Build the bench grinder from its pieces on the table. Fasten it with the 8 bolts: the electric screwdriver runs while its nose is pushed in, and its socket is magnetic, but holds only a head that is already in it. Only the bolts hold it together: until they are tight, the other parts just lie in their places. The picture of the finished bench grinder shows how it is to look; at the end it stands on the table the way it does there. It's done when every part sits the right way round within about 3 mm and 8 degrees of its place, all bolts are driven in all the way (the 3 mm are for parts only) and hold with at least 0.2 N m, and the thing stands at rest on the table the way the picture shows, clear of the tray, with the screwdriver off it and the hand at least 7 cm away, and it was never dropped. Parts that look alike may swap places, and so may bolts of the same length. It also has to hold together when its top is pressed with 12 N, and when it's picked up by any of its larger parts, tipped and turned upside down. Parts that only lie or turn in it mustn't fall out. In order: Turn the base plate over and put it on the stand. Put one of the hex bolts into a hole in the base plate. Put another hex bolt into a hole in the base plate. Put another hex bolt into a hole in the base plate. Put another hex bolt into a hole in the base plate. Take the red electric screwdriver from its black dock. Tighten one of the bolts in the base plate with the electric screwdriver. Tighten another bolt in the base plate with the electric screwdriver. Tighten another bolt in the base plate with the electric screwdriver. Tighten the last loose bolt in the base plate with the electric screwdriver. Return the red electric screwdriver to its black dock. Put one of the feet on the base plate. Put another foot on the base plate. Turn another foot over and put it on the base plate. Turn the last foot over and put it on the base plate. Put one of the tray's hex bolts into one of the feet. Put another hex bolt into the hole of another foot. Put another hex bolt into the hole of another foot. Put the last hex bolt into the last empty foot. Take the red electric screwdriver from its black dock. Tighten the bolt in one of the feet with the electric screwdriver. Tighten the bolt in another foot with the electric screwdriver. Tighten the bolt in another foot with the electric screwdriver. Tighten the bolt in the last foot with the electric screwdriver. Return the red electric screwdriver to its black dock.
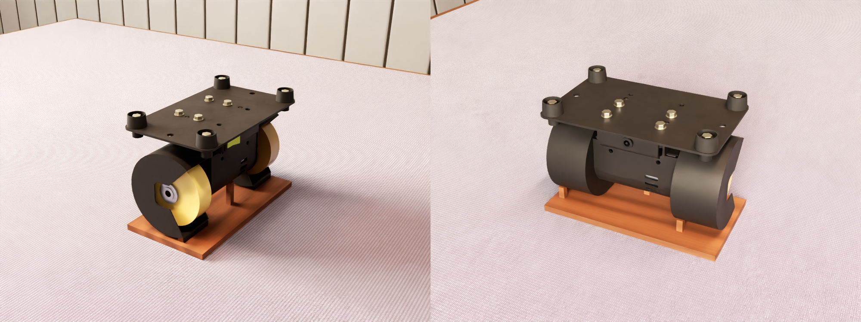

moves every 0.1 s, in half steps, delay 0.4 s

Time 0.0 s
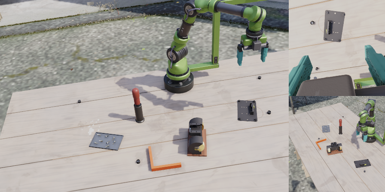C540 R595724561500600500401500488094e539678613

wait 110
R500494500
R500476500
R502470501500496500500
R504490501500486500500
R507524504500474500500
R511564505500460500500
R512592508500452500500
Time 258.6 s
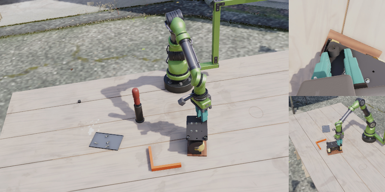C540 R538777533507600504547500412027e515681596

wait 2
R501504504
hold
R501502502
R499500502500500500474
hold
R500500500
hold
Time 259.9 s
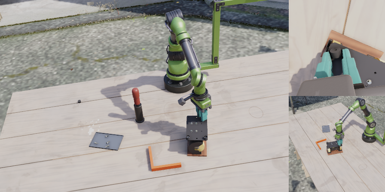C540 R538777534507600504547500411017e515681597

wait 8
R500494500
R500488500499500504500
R500488500491500516500
R500492500485500529500
R501494502479500540500
R500494500473500548500
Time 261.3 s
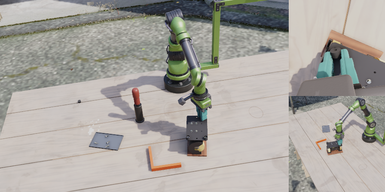C540 R538777534507600503547500412016e515681597

R500496500471500554500
R502496501471500554500
R502496501471500554500
R502496501468500555500
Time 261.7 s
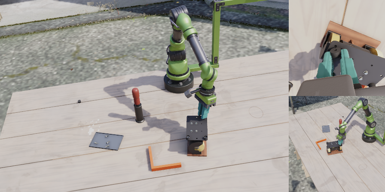C540 R538775534483598491547500412016e521679601

R504494499468500555500
R504494501469500553500
R504496501471500554500
R506498502471500554500
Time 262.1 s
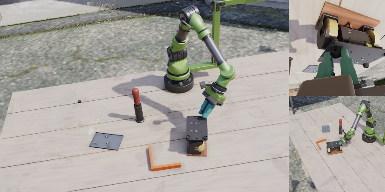C540 R539774534445579472547501412016e532681601

R506498502472500552500
R505498504473500548500
R503498503481500536500
R504500501489500522500
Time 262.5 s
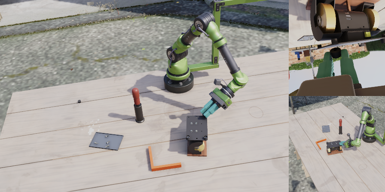C540 R539773535419542458546500411016e548689596

R502500501495500511500
Re500504494
hold
hold
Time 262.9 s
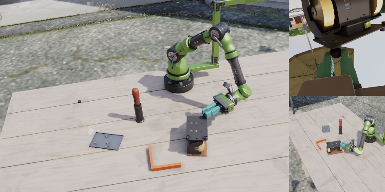C540 R540773535412507454546500411016e565702595

hold
hold
hold
hold
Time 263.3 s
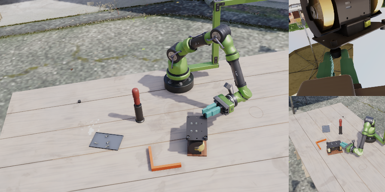C540 R541773535411504454546500411016e567704594

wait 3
R500504500
R500506500
R500506500
R500506500
R500506500
R500502500500500500515
R500500500500500500512
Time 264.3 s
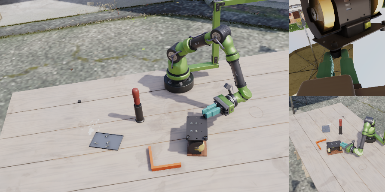C540 R541773535411504454546500411016e567704594

hold
hold
hold
hold
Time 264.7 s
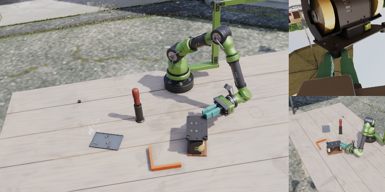C540 R541774535411504454546500411016e567705593

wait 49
R500496500
R502486501
R501472502
R499456502
R498438499
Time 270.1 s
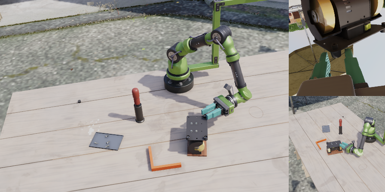C540 R541774535411504454546500411028e567705593

R501422498
R501414498
R498412499
R490416499497500497500
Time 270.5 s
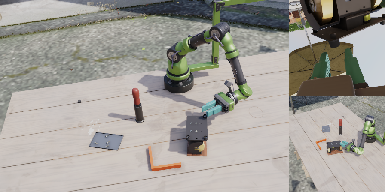C540 R541770536412504454546500411028e565701596

R473428500491500489500
R444446499481502480500
R413466498470504468500
R392482498464508460500
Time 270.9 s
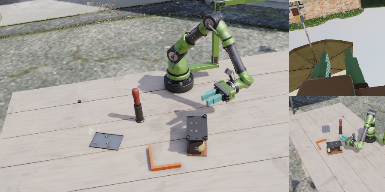C540 R541750535412504454546500411028e559691604

R387490501462510455500
R388494505462512455500
R391496508462514455500
R393496509462516455500
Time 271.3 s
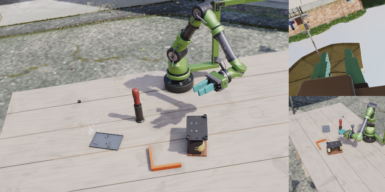C540 R529738535412512454544480412028e545681611

R394496511462518455500
R395498514463520455524
R397498516465522456500
R400498520465524456500
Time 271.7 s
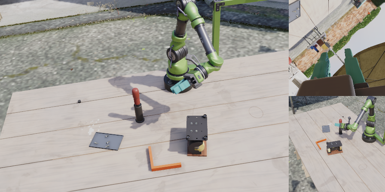C540 R504736536415528456523443421028e528674619

R404504521467528457500
R406506521469530459500
R406502526469530459500
R408500528469532459500
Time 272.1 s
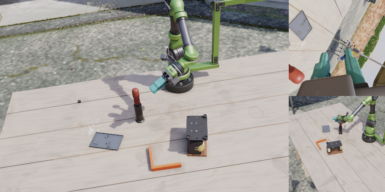C540 R480736539420543458489421440034e516672631

R410502527471536460500
R412508529472538460500
R417514531474538461500
R420516534476538463500
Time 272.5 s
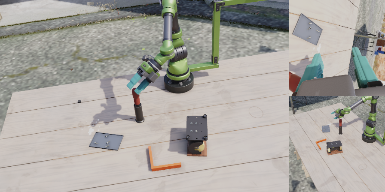C540 R459736545428558462452419468052e512672637

R427514534479540466500
R430512537481540467500
R431514542479542466500
R432518544480546464500
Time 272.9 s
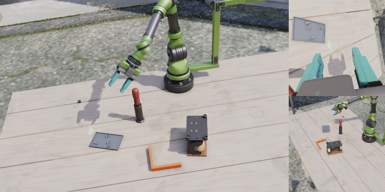C540 R440738552438571467424435503052e512672635

R432520546481548465500
R433522547485548466500
R437524550487550469500
R438526552488552469500
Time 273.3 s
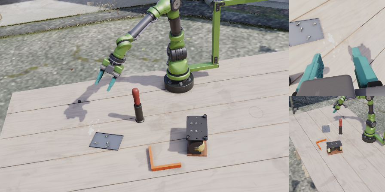C540 R424741560447581473417458537052e514673621

R439528557490552470500
R439528561492552472500
R441530563493554475500
R443532564496556474500
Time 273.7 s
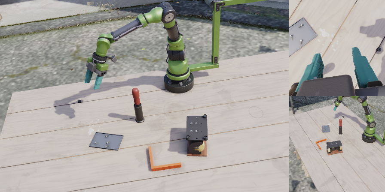C540 R409746571460590480430485570052e505678605

R445532565499556475500
R448532568501554477500
R450534568503556478500
R452536567505556478500e416576516
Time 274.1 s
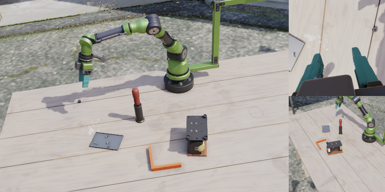C540 R396752585474596486462503593052e488688597

R460540563505550483500e423584514
R468550551506540487500e437586508
R480564531504524493500
R489576515501510496500e482546490
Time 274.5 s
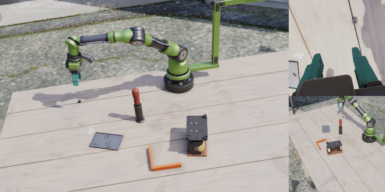C540 R384759600489599494505506600052e468701598

R496580507501504498500
R499582502
R501580498
R500570500499500502500
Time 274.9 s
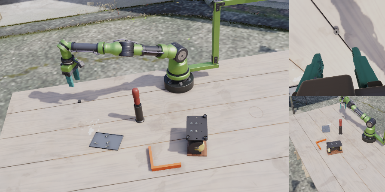C540 R377771611499600500535500594052e455718600

R500550500
R500532500
R500514500
hold
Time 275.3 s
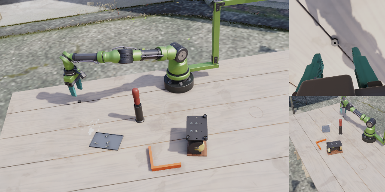C540 R377789612500600500537500593052e453726597

hold
hold
hold
hold
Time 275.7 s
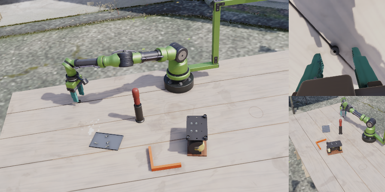C540 R377797612500600500537500593052e453729596

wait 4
R500502500500500500478
R501504498
R503506497e502510492
R504508495
R506510495
R506510495
R503510497
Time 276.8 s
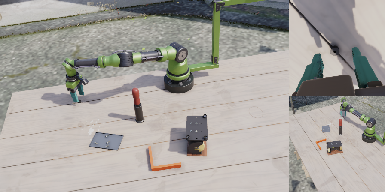C540 R377797612500600500537500593052e453729596

R503508497
R503508497
R503508497
R501508498
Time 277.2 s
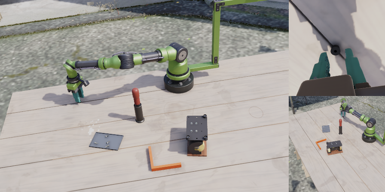C540 R378799611500600500537500593030e454731594

R501508498
R500508500
R500508500
R498508499
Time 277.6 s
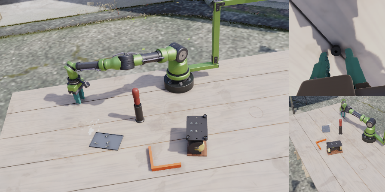C540 R378801610500600500537500593030e454731593

R500508500
R499506502
R500504500
R500502500
